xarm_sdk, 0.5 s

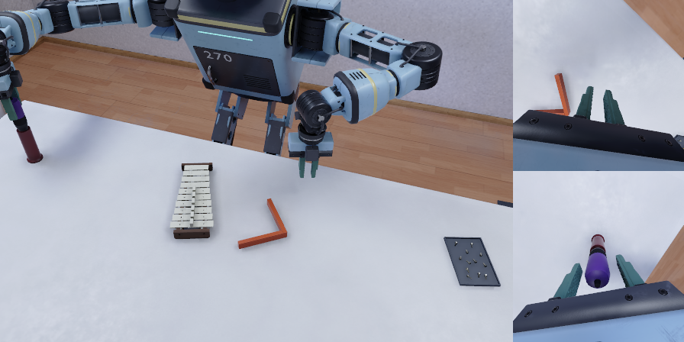R 524 -515 186, 0 0 -100, -86 -51 0, 62. L 420 331 103, 0 0 -100, -36 93 0, 20. Base. Camera 1373 517 965, -70 -25 -67, -33 94 0
right.set_servo_cartesian([523.8, -515.1, 186.0, 179.8, 0.1, -59.6])
right.set_gripper_position(483)
left.set_servo_cartesian([420.1, 331.3, 102.7, -179.9, -0.1, -158.6])
left.set_gripper_position(154)
base.move(0.0, 0.0, 0.0)

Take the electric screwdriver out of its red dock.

right.set_servo_cartesian([524.0, -514.5, 152.1, 179.9, 0.1, -59.7])
left.set_servo_cartesian([420.1, 331.3, 102.7, -180.0, 0.0, -158.6])
